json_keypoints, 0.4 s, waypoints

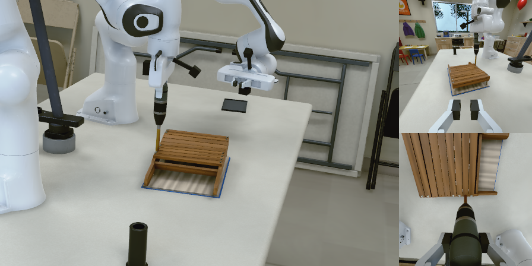R 333 -39 247, 0 1 -100, 11 -99 -1, 37. L 488 343 194, -20 -98 -7, -98 20 0, 14. Camera 830 -1692 751, -21 92 -34, 97 25 8
{"right": {"points": [332.5, -40.0, 367.0, 329.8, -11.2, 247.1, 336.2, -67.3, 246.8]}, "left": {"points": [512.2, 460.0, 201.9, 471.3, 346.2, 193.9, 504.3, 339.4, 193.7]}}

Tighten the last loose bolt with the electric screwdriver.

{"right": {"points": [335.4, -55.9, 383.1, 334.5, -44.8, 263.1, 336.9, -65.9, 263.1]}, "left": {"points": [512.1, 460.1, 202.0, 471.3, 346.3, 194.0, 504.3, 339.4, 193.8]}}
